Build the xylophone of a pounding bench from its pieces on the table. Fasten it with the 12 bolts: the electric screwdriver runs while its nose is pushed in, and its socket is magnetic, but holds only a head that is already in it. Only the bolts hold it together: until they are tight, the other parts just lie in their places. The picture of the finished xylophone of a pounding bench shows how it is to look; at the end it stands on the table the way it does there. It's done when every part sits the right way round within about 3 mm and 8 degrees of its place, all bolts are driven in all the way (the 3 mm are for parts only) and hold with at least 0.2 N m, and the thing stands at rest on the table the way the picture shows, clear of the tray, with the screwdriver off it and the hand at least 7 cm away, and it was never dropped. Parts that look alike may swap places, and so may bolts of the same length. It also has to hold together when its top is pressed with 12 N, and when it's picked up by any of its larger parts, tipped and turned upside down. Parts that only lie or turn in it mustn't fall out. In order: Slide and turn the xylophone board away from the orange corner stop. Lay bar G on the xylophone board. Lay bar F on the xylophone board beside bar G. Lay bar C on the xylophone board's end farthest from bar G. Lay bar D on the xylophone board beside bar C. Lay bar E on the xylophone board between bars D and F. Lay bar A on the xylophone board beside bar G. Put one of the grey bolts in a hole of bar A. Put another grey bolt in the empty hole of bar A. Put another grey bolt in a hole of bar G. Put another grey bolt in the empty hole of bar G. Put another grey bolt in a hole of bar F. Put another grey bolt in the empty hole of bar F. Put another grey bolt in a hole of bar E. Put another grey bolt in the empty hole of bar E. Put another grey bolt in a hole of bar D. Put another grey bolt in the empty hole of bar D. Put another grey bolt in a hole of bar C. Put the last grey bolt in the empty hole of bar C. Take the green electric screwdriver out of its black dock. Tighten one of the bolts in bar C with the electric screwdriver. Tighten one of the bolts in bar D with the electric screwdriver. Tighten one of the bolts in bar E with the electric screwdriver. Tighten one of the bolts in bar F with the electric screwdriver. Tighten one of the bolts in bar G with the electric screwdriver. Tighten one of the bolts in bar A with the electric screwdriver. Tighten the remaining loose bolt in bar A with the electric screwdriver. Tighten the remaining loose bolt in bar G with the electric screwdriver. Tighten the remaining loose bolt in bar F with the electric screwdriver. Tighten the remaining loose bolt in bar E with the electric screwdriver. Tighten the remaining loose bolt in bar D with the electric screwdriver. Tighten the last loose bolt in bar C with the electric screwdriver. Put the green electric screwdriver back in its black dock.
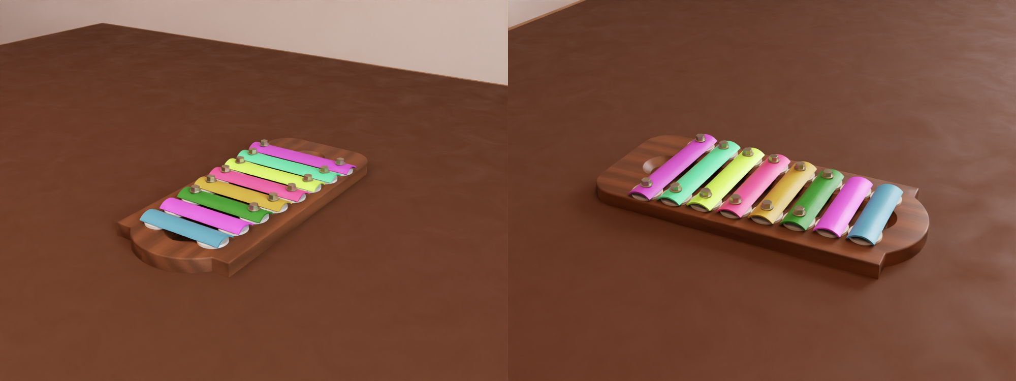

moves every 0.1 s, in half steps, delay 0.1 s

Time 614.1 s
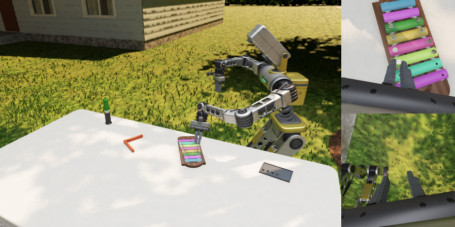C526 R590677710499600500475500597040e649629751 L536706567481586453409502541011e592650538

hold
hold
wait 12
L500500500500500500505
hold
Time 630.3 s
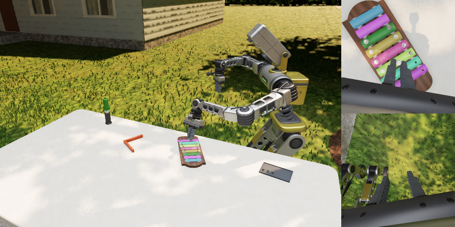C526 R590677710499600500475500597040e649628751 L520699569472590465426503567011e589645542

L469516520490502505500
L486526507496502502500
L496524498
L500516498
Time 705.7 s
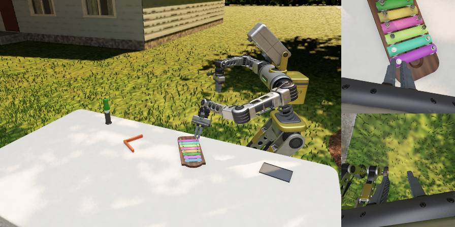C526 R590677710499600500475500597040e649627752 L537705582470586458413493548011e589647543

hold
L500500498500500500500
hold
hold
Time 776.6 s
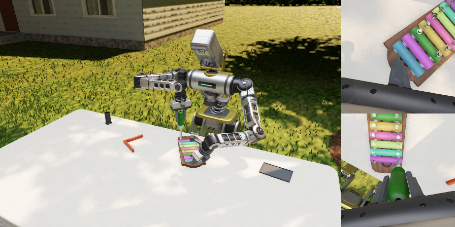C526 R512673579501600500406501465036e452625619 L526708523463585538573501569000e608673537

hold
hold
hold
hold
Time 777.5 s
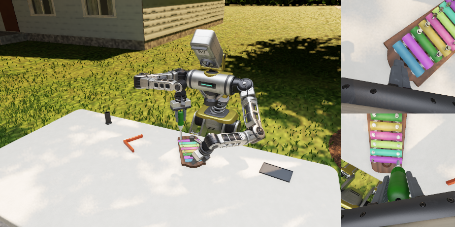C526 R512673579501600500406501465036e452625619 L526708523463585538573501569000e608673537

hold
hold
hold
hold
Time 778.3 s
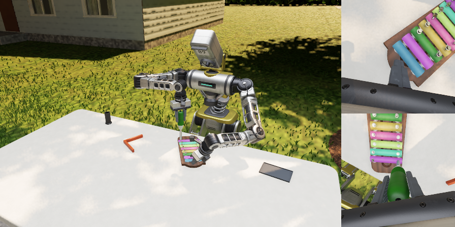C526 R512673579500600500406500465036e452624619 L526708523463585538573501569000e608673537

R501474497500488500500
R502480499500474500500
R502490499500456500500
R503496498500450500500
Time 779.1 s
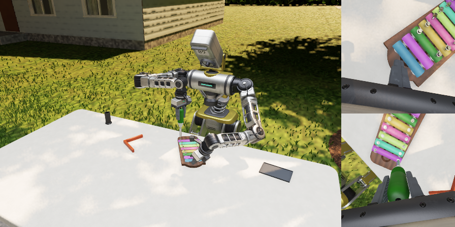C526 R512669579500600500427500431036e453623618 L526708523463585538573501569000e608673537

hold
hold
hold
hold
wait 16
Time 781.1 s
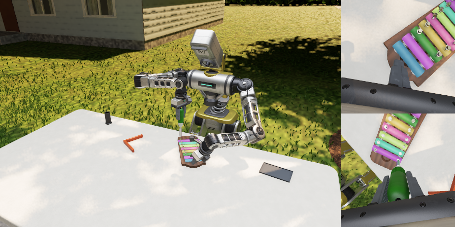C526 R512669579500600500427500431036e453623618 L526708523463585538573501569000e608673537

hold
hold
hold
hold
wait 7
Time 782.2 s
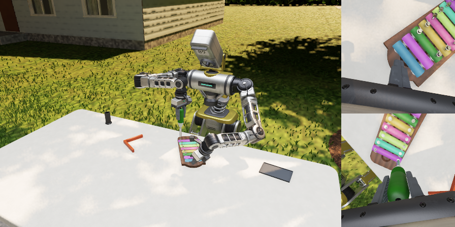C526 R512669579500600500427500431036e453623618 L526708523463585538573501569000e608673537

hold
hold
hold
hold
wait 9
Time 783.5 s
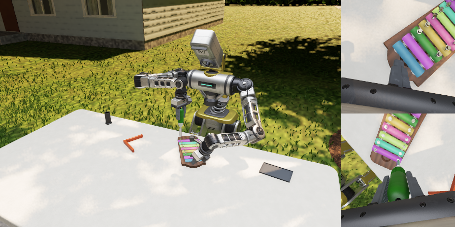C526 R512669579500600500427500431036e453623618 L526708523463585538573501569000e608673537

hold
hold
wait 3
R499500498
R501502497
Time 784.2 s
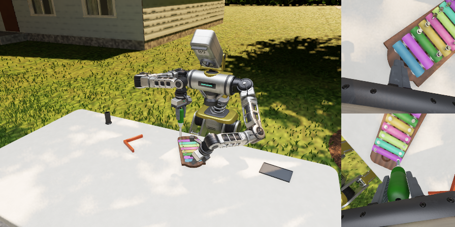C526 R512669579500600500427500431036e453624618 L526708523463585538573501569000e608673537

R501506497
R500508500e500498500
R500510500
R500510500
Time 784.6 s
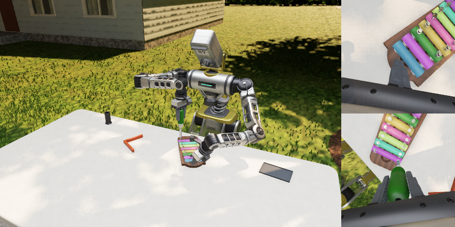C526 R512671579500600500427500431036e453624618 L526708523463585538573500569000e608673537

R500510500
R500506500
hold
R500502500
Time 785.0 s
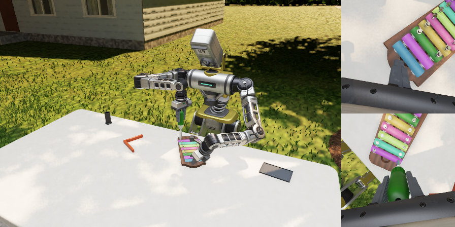C526 R512673579500600500427500431036e453625618 L526708523463585538573501569000e608673537

hold
R499502498
hold
R500502500
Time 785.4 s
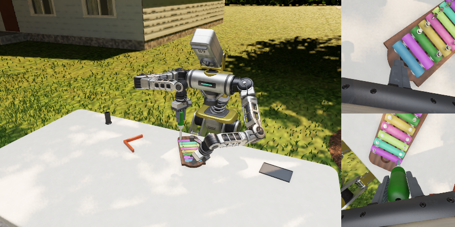C526 R512673579500600500427500431036e453625618 L526708523463585538573501569000e608673537

hold
R498502501
hold
hold
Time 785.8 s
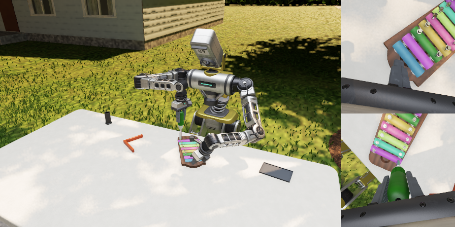C526 R512673579500600500427500431036e453625618 L526708523463585538573501569000e608673537

hold
hold
hold
hold
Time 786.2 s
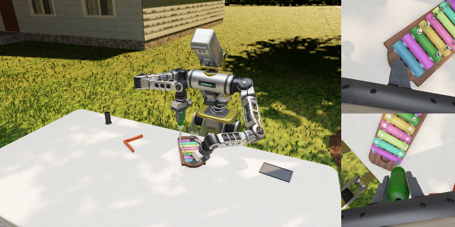C526 R512673579499600500427500431036e453625618 L526708523463585538573501569000e608673537

hold
hold
hold
hold
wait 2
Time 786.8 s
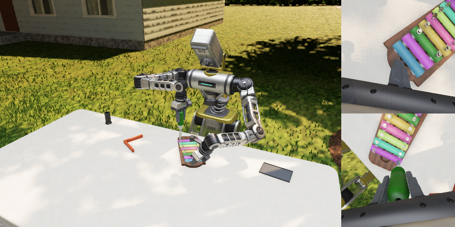C526 R512673579499600500427500431036e453625618 L526708523463585538573501569000e608673537

hold
hold
hold
hold
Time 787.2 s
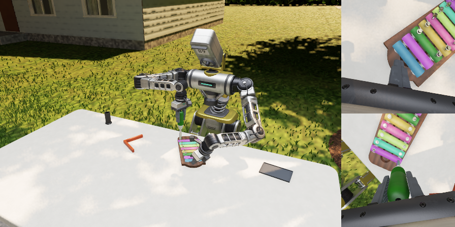C526 R512673579499600500427500431036e453625618 L526708523463585538573501569000e608673537

hold
hold
hold
hold
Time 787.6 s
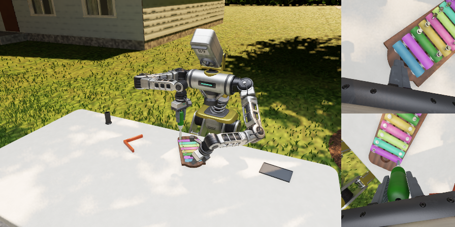C526 R512673579499600500427500431036e453625618 L526708523463585538573501569000e608673537

hold
hold
hold
hold
hold
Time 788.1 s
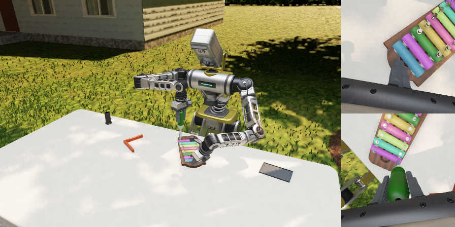C526 R512673579499600500427500431036e453625618 L526708523463585538573501569000e608673537

hold
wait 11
R499496498
R499486498
R501478497500504500500
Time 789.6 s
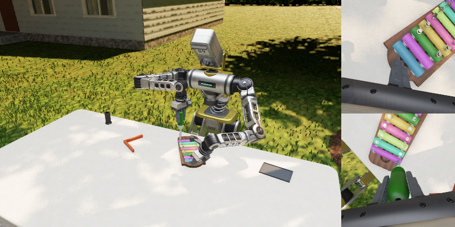C526 R512673579500600500427500431036e452625619 L526708523463585538573501569000e608673537

R501476497500510500500
R501482497500532500500
R499490498500558500500
R499498498500574500500
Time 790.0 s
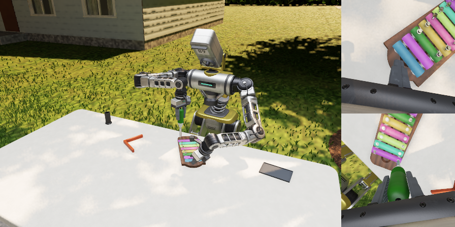C526 R512669579500600500416500445036e453622618 L526708523463585538573501569000e608673537

R497500499500578500500
R498498501500562500500
R500498500500538500500
R499498498500518500500
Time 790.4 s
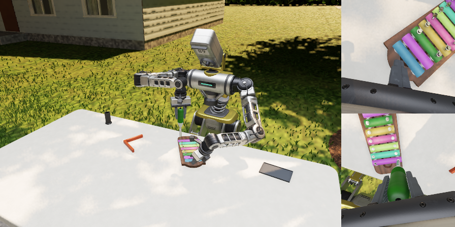C526 R512669579500600500400500492036e453621619 L526708523463585538573501569000e608673537

hold
R500498500
hold
hold
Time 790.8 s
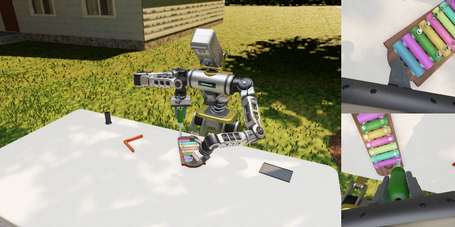C526 R512669579500600500400500497036e453621619 L526708523463585538573501569000e608673537

hold
hold
hold
hold
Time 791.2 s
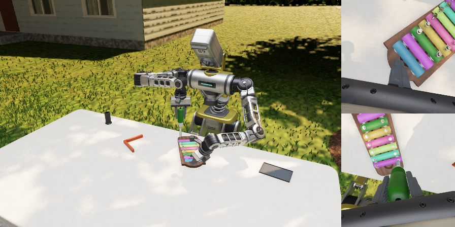C526 R512669579500600500400500497036e453621619 L526708523463585538573501569000e608673537

hold
hold
hold
hold
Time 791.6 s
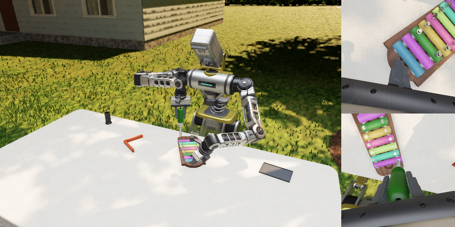C526 R512669579500600500400500497036e453621619 L526708523463585538573501569000e608673537

hold
hold
hold
hold
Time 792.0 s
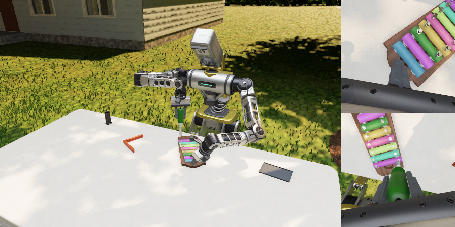C526 R512669579500600500400500497036e453621619 L526708523463585538573501569000e608673537

hold
hold
hold
hold
hold
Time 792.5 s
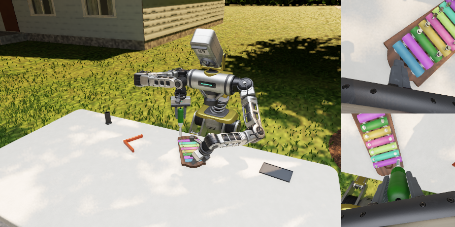C526 R512669579500600500400500497036e453621619 L526708523463585538573501569000e608673537

hold
hold
hold
hold
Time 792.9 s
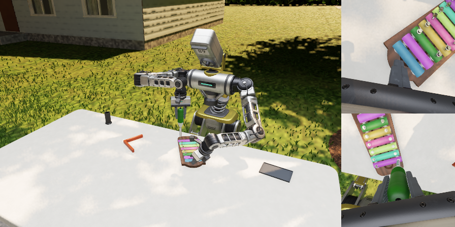C526 R512669579500600500400500497036e453621619 L526708523463585538573501569000e608673537

hold
hold
hold
hold
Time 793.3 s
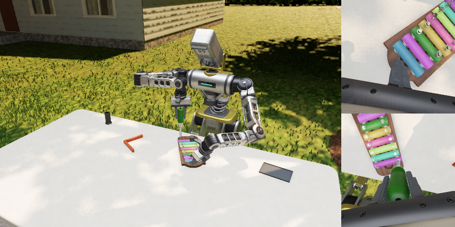C526 R512669579500600500400500497036e453621619 L526708523463585538573501569000e608673537

hold
hold
hold
hold
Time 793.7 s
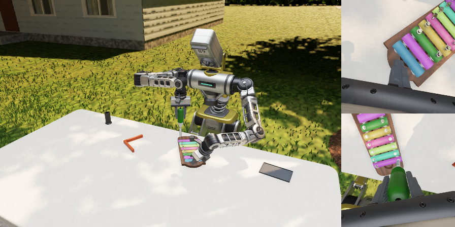C526 R512669579500600500400500497036e453621619 L526708523463585538573501569000e608673537

hold
hold
hold
hold
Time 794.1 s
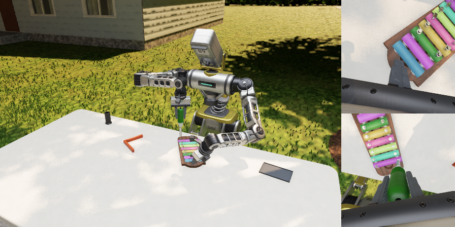C526 R512669579500600500400500497036e453621619 L526708523463585538573501569000e608673537

hold
hold
hold
hold
hold
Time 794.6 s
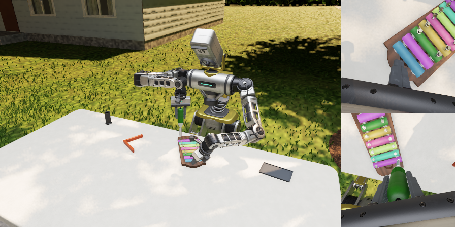C526 R512669579500600500400500497036e453621619 L526708523463585538573501569000e608673537

hold
hold
hold
hold
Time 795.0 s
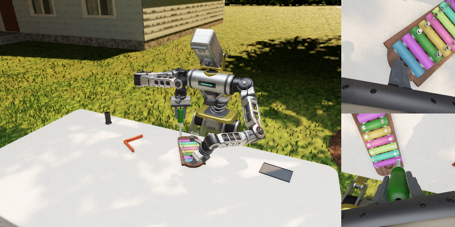C526 R512669579500600500400500497036e453621619 L526708523463585538573501569000e608673537

hold
hold
hold
hold
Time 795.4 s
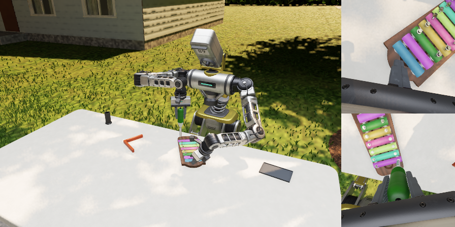C526 R512669579500600500400500497036e453621619 L526708523463585538573501569000e608673537

hold
hold
R498500501
R497504502
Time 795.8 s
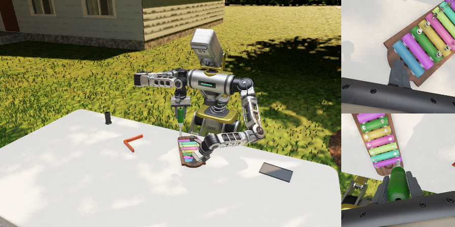C526 R512669579500600500400500497036e452621619 L526708523463585538573501569000e608673537

R497510502
R498514501
R500512500
R500508500
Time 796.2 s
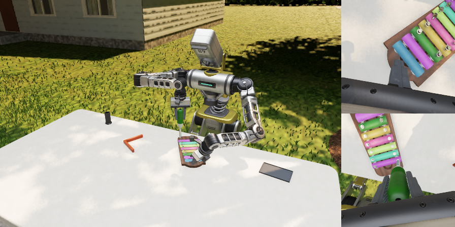C526 R511671579500600500400500497036e452623620 L526708523463585538573501569000e608673537

R500506500
R499504498
R501504497
R501504497
